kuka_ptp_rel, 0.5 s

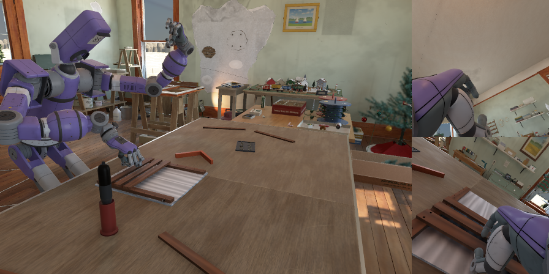R joints 96 50 -77 113 -152 66 -107, 584 -149 785, 16 7 -98, 99 -2 16, 14, tips 17 26 107, 17 67 108, 6 43 74, -10 40 66. L joints 110 34 -15 72 133 -66 -32, 559 157 1298, 8 -96 -27, -17 26 -95, 23, tips 16 -20 106, 17 -73 108, 6 -44 74, -10 -40 66. Torso joints 309. Base. Camera 1259 -989 1237, -38 88 -29, 91 41 2

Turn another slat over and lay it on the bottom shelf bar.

R: PTP_REL {A1 6.16, A2 1.12, A3 3.42, A4 3.47, A5 8.24, A6 5.95, A7 -3.20}
R: GRIP(13.9)
L: GRIP(22.5)
